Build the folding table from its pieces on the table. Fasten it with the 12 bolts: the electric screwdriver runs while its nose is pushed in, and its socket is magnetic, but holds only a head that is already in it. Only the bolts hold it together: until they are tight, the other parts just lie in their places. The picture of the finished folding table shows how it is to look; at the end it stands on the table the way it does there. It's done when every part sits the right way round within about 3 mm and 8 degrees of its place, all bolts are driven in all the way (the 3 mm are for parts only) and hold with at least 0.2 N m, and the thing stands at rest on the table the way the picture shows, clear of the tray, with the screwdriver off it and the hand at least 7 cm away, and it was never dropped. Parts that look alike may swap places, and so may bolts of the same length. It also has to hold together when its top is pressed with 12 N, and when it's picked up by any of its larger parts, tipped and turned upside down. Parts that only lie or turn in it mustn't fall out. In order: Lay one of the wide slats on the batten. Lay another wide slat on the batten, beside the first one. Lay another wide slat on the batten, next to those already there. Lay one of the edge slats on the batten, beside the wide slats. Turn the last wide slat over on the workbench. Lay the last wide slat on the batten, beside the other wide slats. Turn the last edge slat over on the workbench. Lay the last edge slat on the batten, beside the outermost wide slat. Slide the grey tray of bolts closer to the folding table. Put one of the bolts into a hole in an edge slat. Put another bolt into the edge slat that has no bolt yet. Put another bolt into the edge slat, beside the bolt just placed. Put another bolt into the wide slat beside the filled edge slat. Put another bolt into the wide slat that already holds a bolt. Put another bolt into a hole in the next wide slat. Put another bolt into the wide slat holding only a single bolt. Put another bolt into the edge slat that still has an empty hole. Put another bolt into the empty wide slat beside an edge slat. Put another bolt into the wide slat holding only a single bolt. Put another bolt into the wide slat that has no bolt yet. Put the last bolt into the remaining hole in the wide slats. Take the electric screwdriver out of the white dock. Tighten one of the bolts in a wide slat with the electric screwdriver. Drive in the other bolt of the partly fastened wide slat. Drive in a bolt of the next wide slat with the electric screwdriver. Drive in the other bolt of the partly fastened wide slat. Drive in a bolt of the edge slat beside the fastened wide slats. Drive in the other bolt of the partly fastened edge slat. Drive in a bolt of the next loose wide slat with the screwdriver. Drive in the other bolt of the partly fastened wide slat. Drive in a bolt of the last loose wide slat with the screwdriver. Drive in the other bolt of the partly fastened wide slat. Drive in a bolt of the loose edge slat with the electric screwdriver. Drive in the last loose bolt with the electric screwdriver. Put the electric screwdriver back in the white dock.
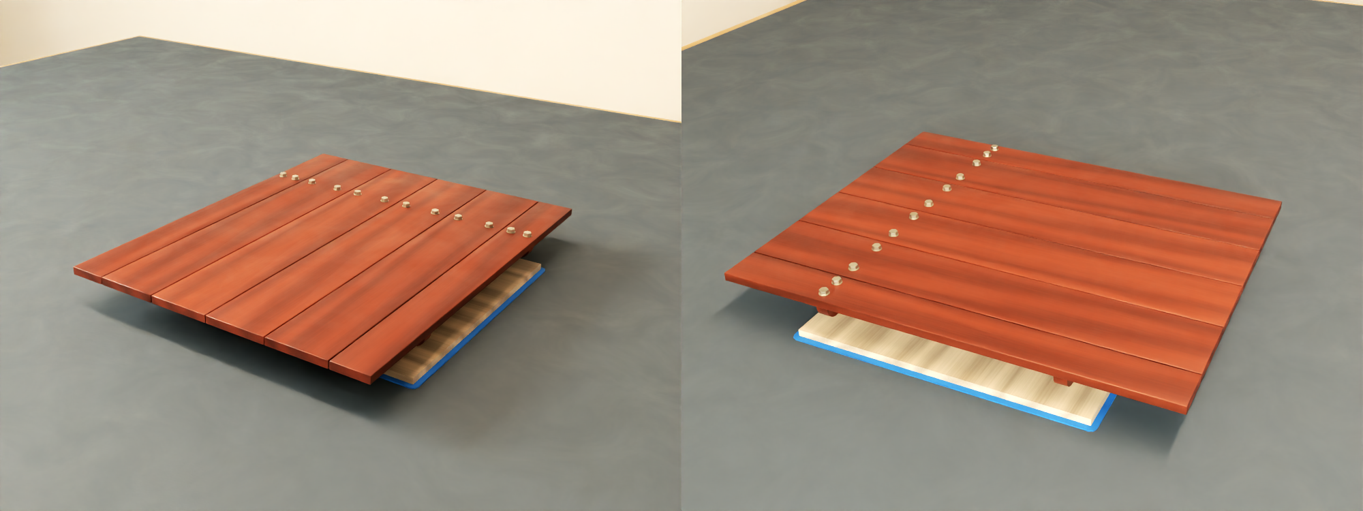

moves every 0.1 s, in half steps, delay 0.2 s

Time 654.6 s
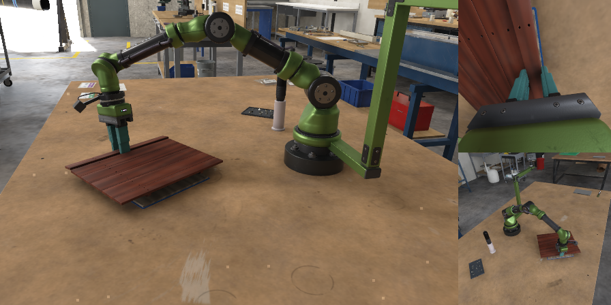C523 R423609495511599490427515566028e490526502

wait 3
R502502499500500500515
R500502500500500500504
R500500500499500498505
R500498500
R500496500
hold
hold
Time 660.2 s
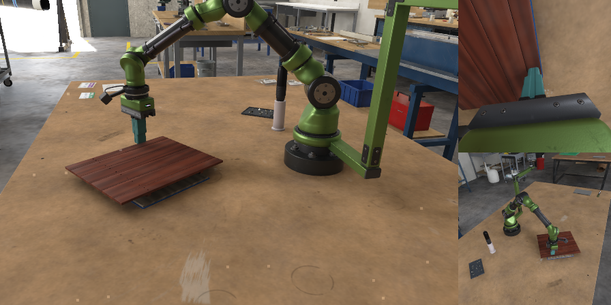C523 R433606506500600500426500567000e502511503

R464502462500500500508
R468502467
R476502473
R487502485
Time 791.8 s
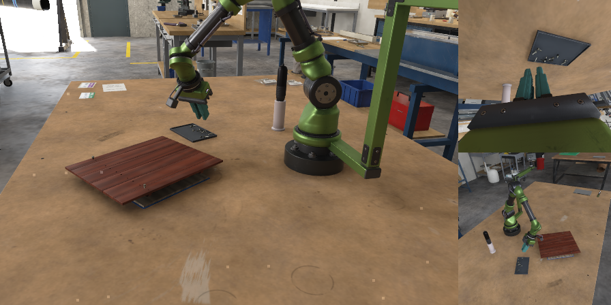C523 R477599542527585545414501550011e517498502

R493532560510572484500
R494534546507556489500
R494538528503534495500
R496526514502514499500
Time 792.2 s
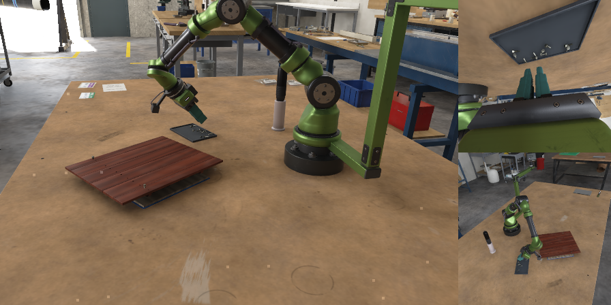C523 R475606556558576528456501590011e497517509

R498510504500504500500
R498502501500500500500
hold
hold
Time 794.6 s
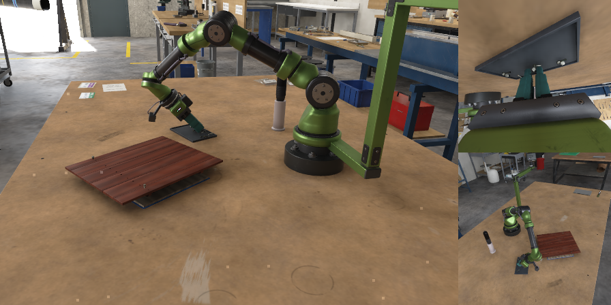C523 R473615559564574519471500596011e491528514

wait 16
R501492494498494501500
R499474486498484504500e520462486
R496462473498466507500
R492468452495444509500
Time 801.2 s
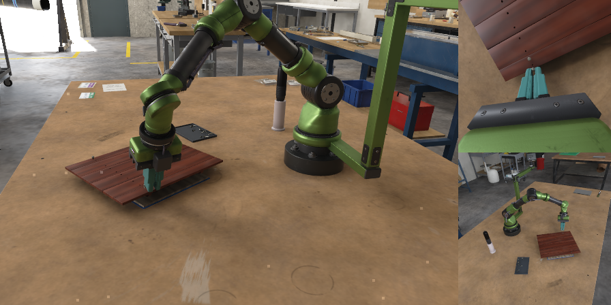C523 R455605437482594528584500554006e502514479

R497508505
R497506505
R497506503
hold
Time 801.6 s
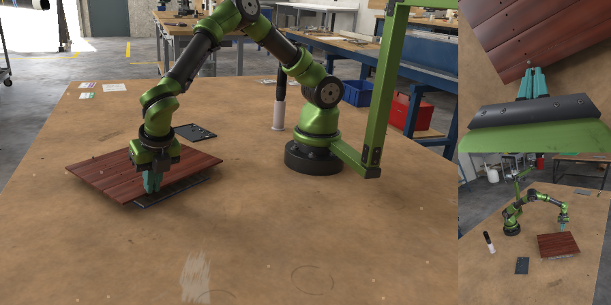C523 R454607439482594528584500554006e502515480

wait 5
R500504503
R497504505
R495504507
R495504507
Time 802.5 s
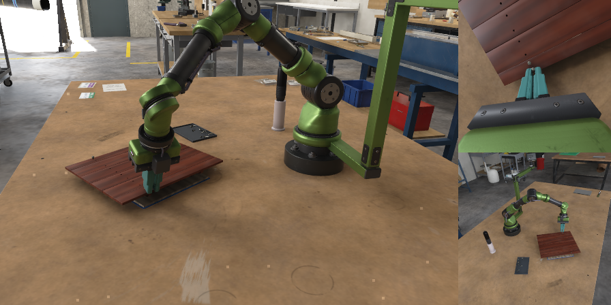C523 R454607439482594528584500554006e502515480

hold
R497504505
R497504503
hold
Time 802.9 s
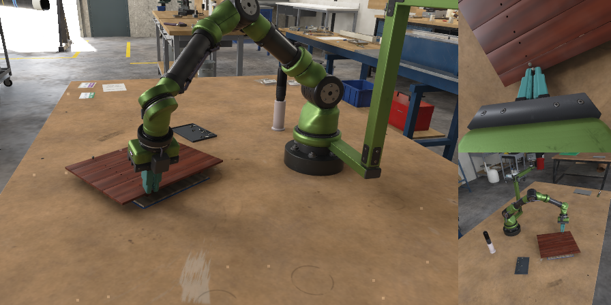C523 R454608440482594528584500554006e501515480

R498504501
R500504500
hold
R499502498
hold
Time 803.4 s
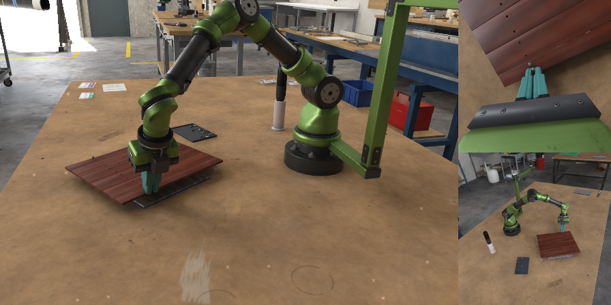C523 R454608440482594528584500554006e501515480

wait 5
R500502500500500500514
R500502500500500500505
hold
hold
hold
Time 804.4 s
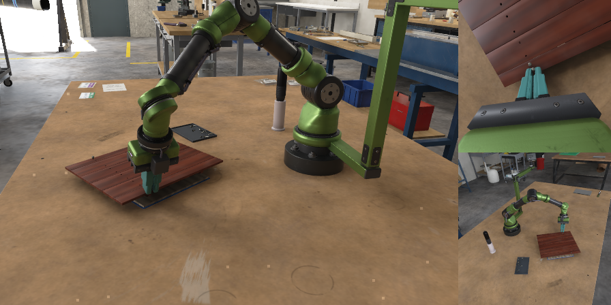C523 R454608439483594529584499554006e501515479

hold
R502498499
R502492499
R502484496
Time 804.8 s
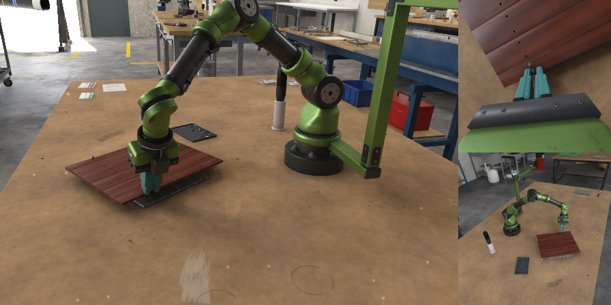C523 R454608440483594529584499554011e501516479

R505482493
R505484491
R505488491
R504492492
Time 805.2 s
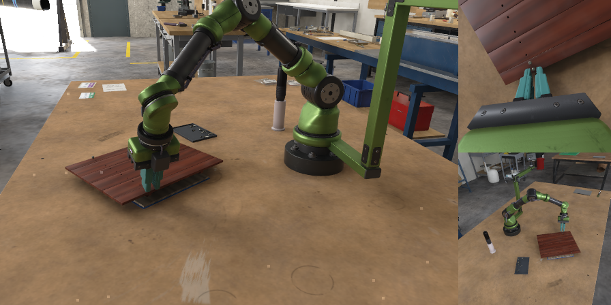C523 R454605439483594529584499553011e502514479

hold
hold
hold
hold
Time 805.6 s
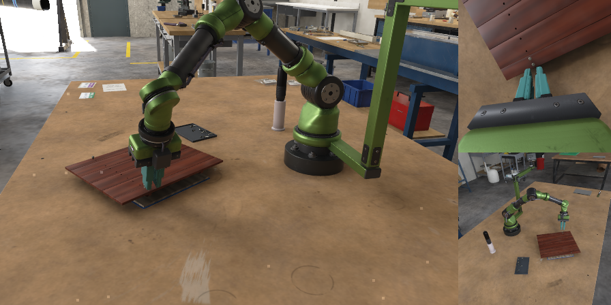C523 R455604437482594529584499554011e503514479

hold
hold
hold
hold
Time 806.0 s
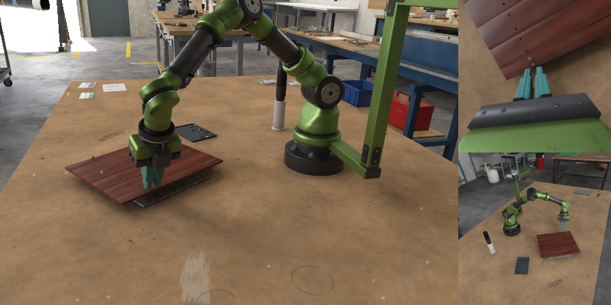C523 R455604437483594529584499554011e503514479

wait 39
R500500503498502501500
R501496520496518498500e495496522
R503492544491536495500
R503496570485556494500
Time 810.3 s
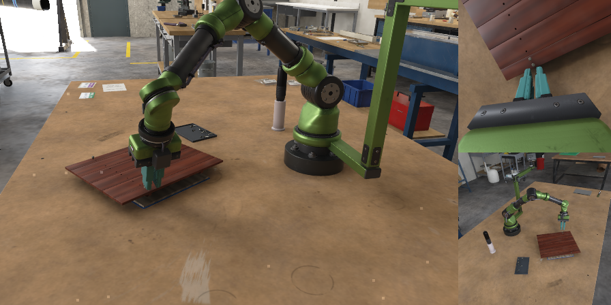C523 R455604437482594529584500553011e503514479

R506502586482572494500
R509500593480578498500
R512494594480580501500
R514494592478580502500
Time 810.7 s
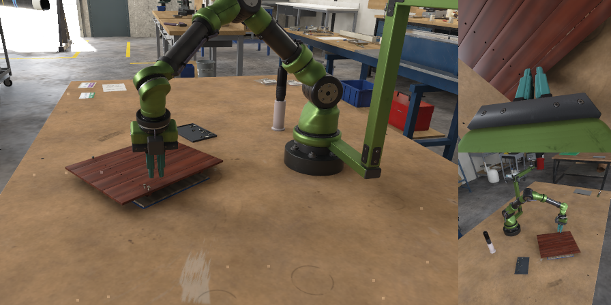C523 R456603451496597523599500516011e503511490

R511498589481580505500
R507500585484578508500
R505500581483578511500
R506502583483580514500e550472539
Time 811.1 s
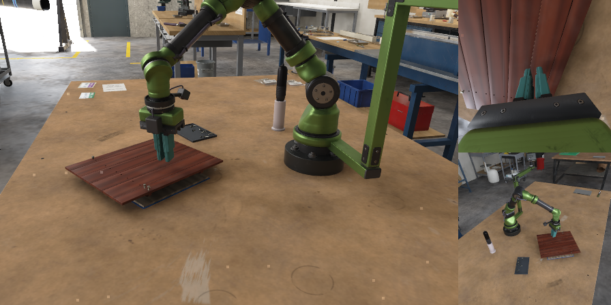C523 R458602469503600509593500464011e510503505

R509502583487580516500
R509500580491578518500
R509500580494578518500
R509500580495580519500
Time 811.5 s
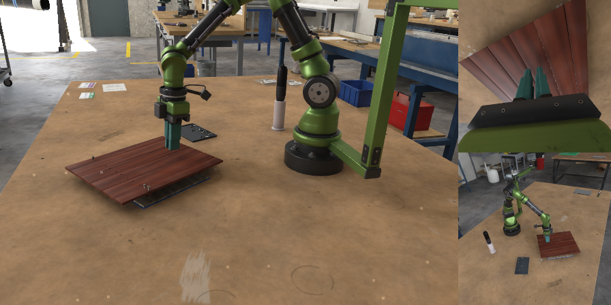C523 R460603489493600496550500414011e521497513

R508500579499580521500
R508502576504580520500
R510504575505580519500
R509504578508580519500
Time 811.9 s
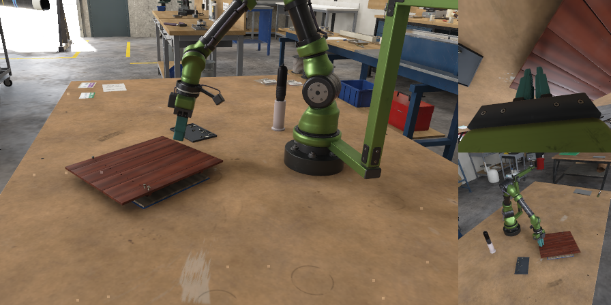C523 R462603507477597502493500400011e530492511

R508502579512580518500
R508504579514580517500e477508469
R506506580517580514500
R507506585519582510500
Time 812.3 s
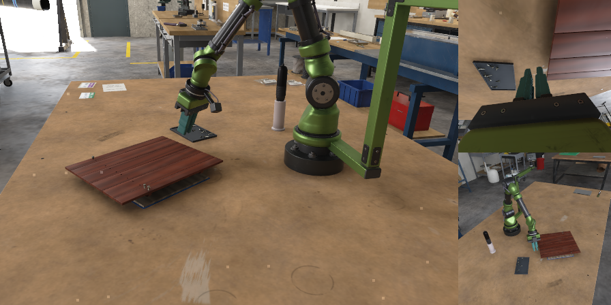C523 R464604523471593524438501422011e531491504

R509504586520582509500
R509506583521580506500
R509508578521580503500
R510512572521578501500
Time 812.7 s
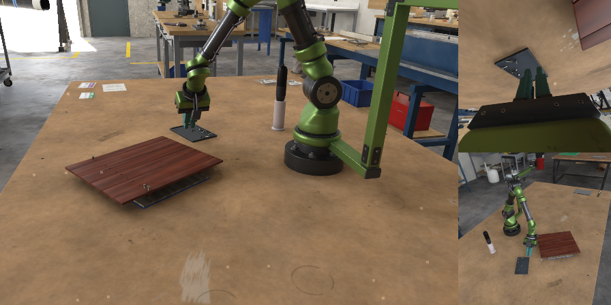C523 R465605542486585550404501471011e521495499

R511516566519570498500
R508524548513550497500
R503528526507528496500
R500518510
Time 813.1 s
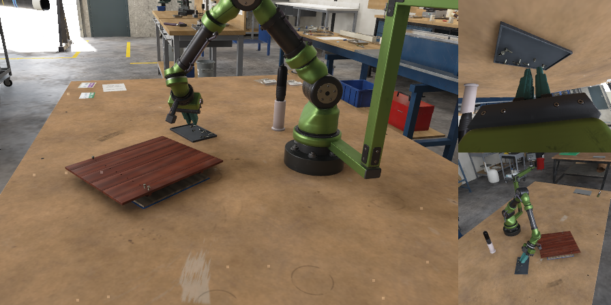C523 R467607558518577562404500528011e505507498

R498506501500502500500
hold
hold
hold
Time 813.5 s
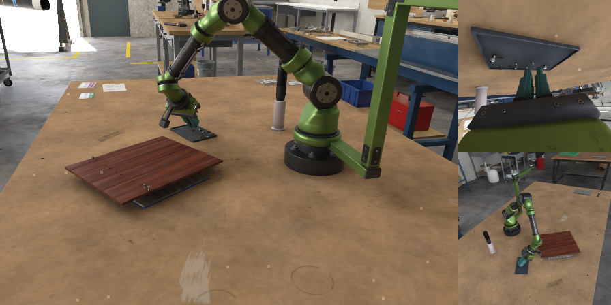C523 R468611561527574561408501540011e500513499

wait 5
R500504500
R502512499
R502516499
R500514500
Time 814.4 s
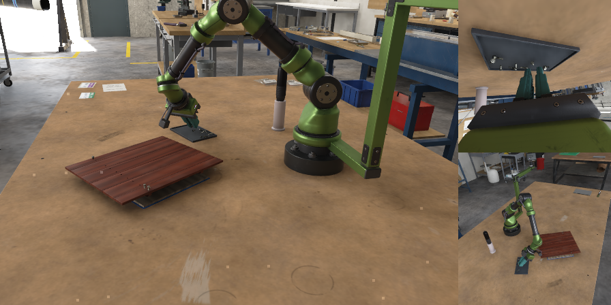C523 R468612561527574561408501540011e500513499

R500510500
R500510500
R502508499
hold
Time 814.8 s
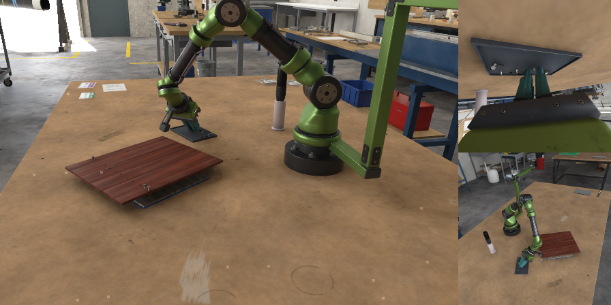C523 R468615561527574561408501540011e498514499

hold
R502504499500500500489
hold
hold
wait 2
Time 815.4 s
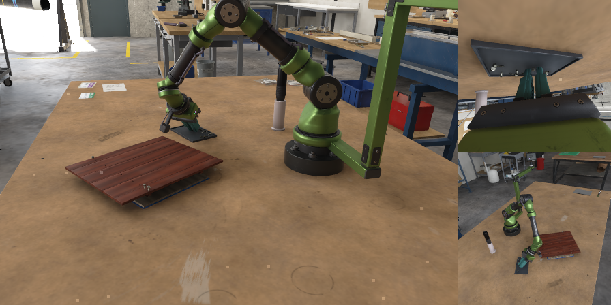C523 R468615561527574561408500540006e498515499

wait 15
R498496494498498501500e506492508
R494476484494496502500
R491460461488492505500
R483462423479486507500
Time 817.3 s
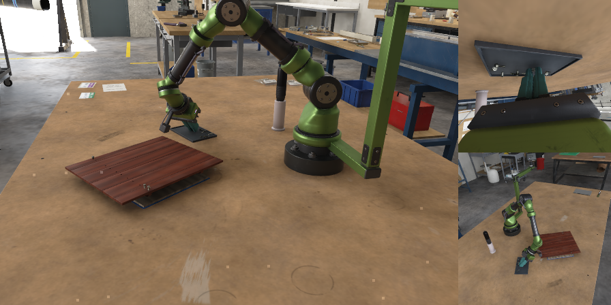C523 R468614560526575561408500539006e499514499

R477472397475482508500
R475480391472480507500
R476484395472480507500
R475482397469480507500
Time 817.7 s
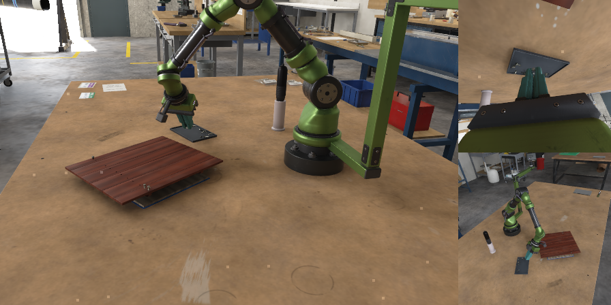C523 R464607542515585551404500528006e508505498

R472484396468478505500
R475486397470478504500
R479492396470480504500
R481498392468480503500
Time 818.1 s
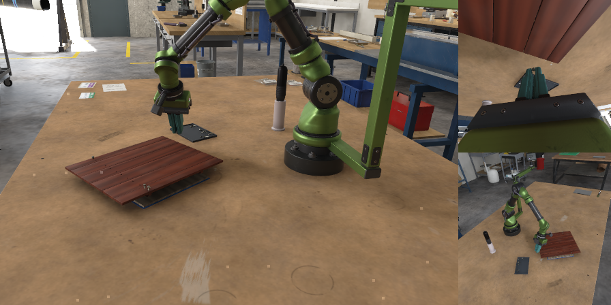C523 R458603519505594533401501512006e515499497

R479500393469480500500
R476500395470480499500
R476500395470480499500
R478500394472480497500e477516506
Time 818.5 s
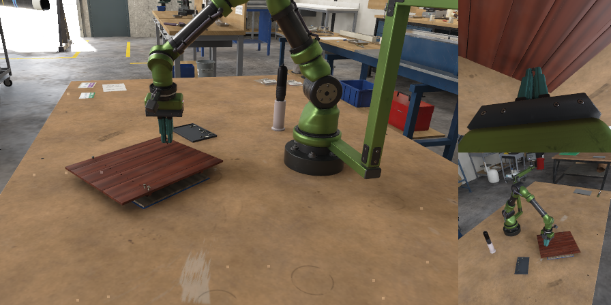C523 R454602496500599511400501497006e516498497

R482500393472482497500
R485500393473482496500
R483502395475482495500
R482502396475484495500
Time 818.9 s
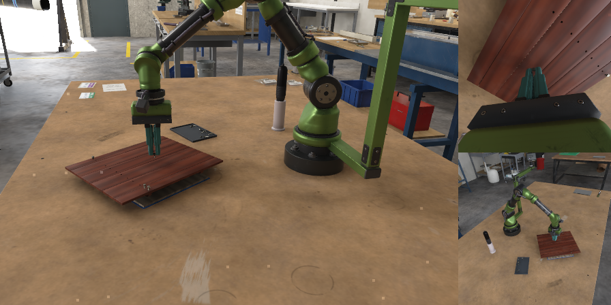C523 R449602473502599490402501482006e511502498

R483508410479486497500
R489518439486490499500
R495522468493496498500
R497512487497498500500
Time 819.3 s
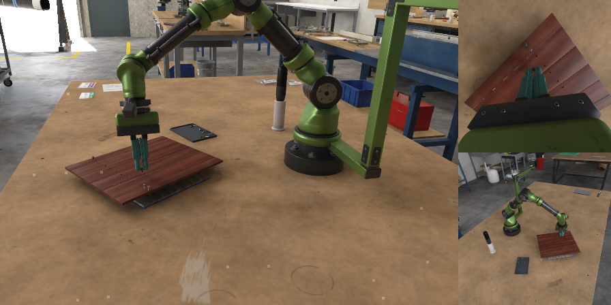C523 R446603452508596475404500471006e504509495

hold
hold
hold
hold
hold
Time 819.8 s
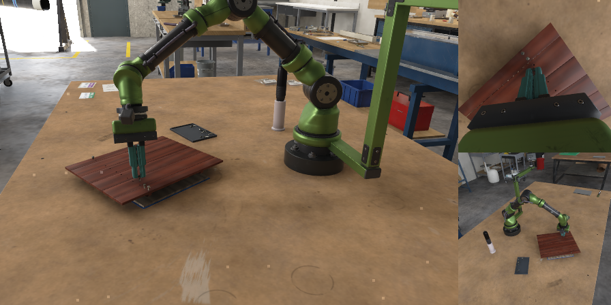C523 R445606450509596473405500469006e501511494

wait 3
R500502497
R502504493
R502506490
R501504492
R499504496
R500504500
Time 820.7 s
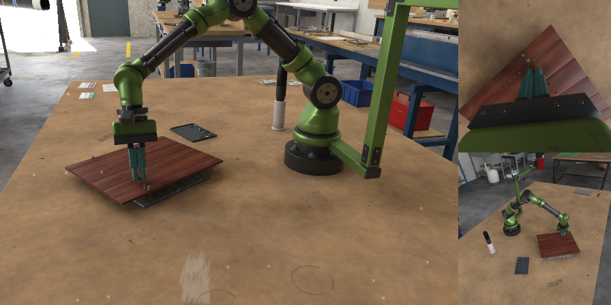C523 R446606449509596473405500469006e501512493

R500504500
hold
hold
hold
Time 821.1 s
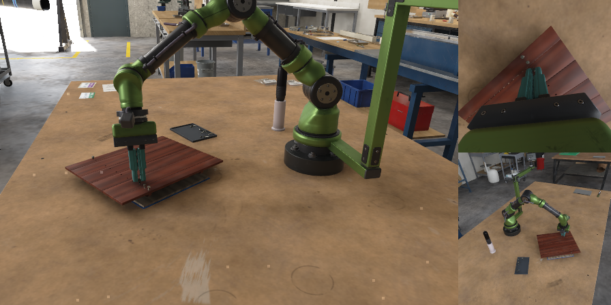C523 R446607448509596473405500469006e501512493

hold
hold
hold
R500502497
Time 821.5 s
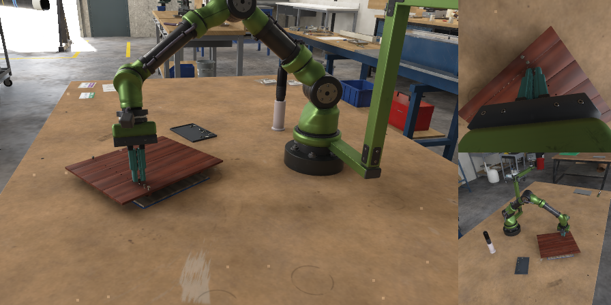C523 R446607448509596473405500469006e501512493

R501502494
R502504493
R502504493
hold
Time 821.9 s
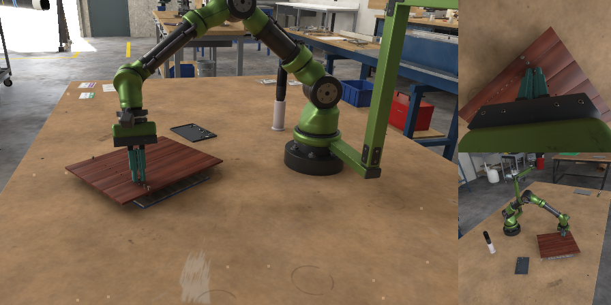C523 R446607448509596473405500469006e501512493

hold
R500504500
R500504503
R499504506
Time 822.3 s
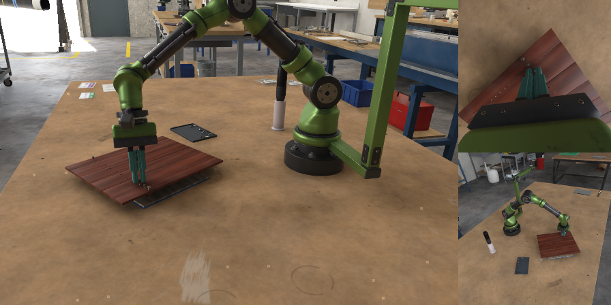C523 R446607447509596473405500470006e501512493

hold
R499502506
hold
hold
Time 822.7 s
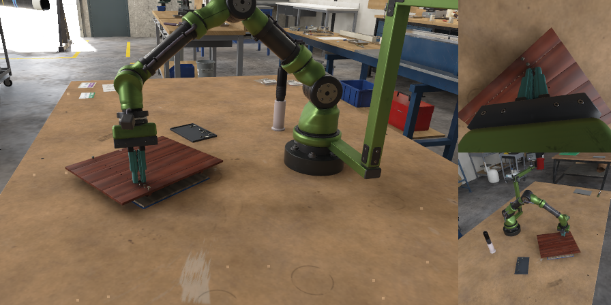C523 R446608447509596472405500469006e501512493

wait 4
R499502506502500499514
R499502506502500499504
hold
hold
R500496500
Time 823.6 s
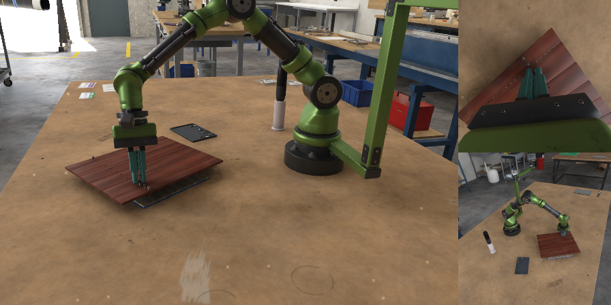C523 R446608447509596472405500469010e500513493

R502490499
R498484501
R497482505
R496482511
